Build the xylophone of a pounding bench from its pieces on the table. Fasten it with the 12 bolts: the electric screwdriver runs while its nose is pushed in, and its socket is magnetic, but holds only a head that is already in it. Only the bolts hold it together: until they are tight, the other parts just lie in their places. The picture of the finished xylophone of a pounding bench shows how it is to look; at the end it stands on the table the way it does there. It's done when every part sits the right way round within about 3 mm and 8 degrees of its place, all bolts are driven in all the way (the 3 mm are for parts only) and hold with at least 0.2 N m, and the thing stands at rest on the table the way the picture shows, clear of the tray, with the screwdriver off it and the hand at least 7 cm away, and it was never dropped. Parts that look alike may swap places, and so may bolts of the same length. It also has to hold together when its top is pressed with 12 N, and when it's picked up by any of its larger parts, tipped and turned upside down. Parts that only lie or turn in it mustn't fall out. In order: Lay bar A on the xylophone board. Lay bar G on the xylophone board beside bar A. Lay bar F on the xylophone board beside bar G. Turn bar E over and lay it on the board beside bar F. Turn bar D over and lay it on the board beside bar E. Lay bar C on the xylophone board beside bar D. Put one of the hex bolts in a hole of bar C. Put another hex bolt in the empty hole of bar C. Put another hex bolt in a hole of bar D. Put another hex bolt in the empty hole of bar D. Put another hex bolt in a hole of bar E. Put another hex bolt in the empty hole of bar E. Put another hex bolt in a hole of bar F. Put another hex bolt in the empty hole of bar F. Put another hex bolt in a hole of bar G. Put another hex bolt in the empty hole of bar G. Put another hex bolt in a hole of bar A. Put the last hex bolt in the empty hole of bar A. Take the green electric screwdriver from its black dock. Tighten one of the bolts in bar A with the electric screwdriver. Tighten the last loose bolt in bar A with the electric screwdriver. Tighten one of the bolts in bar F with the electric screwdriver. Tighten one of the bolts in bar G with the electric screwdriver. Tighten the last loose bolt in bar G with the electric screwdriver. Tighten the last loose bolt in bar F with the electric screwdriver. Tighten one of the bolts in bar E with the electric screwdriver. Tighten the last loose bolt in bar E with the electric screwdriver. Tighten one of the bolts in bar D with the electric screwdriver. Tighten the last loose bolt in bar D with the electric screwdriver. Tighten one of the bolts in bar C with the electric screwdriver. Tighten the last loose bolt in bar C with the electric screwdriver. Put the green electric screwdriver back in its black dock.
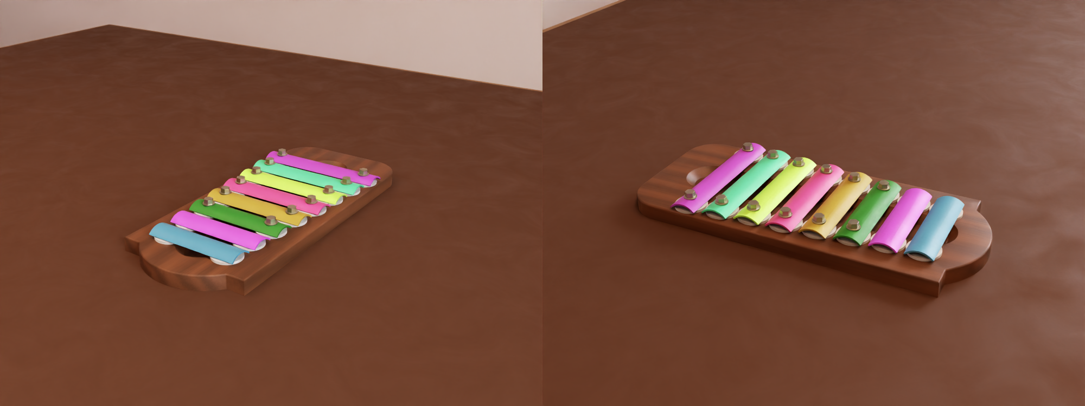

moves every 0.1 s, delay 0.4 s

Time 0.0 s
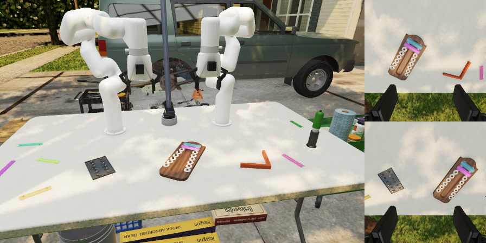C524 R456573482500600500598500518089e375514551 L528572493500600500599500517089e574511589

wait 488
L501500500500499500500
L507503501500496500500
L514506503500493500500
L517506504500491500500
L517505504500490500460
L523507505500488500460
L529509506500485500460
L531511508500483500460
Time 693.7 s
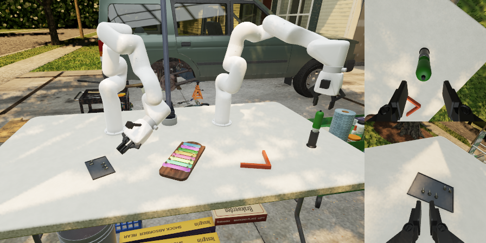C524 R429633465433550446428472564014e424514537 L668594502500600500564500423060e590515574

R489515500494503497500
R498511500
R500505499
hold
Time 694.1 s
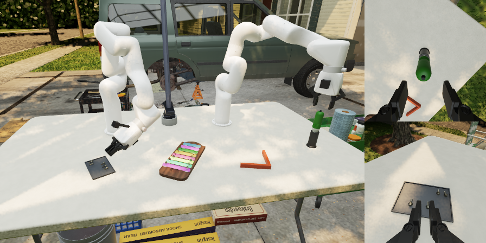C524 R416636465431546444435494575014e422514535 L668594502500600500564500423060e590515574

hold
hold
hold
hold
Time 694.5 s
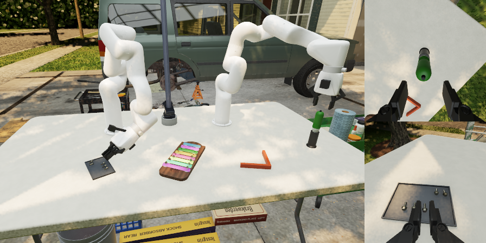C524 R413641465431545444437499577014e428517534 L668594502500600500564500423060e590515574

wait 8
R500502500
R499505498
R498508497
R496509497500501499500
R495508497
R497505497
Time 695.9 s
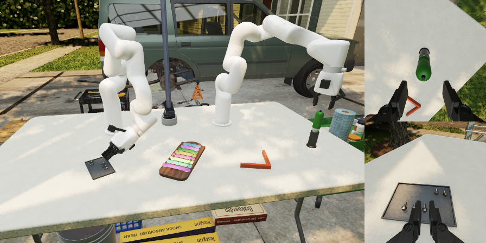C524 R413641465431545444437499577014e429517534 L668594502500600500564500423060e590515574

R498502498
R499501498
hold
hold
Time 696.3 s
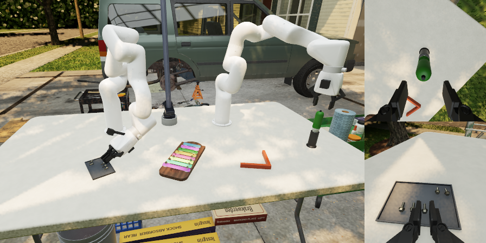C524 R411645464431546444437500578014e432519532 L668594502500600500564500423060e590515574

R500500500500500500486
hold
hold
hold
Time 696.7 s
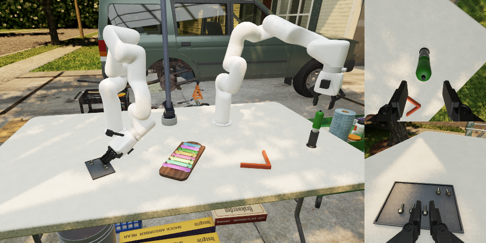C524 R411645463431546444437500578014e433519531 L668594502500600500564500423060e590515574

hold
hold
hold
hold
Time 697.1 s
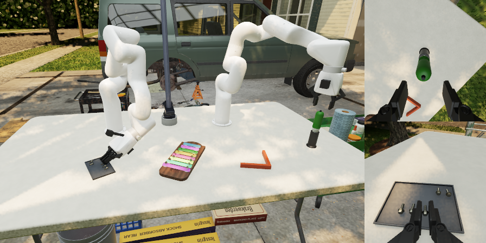C524 R411645463431546444437500578011e433519531 L668594502500600500564500423060e590515574

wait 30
R500496500
R500490500
R503484500503499501500
R509479501508497502500
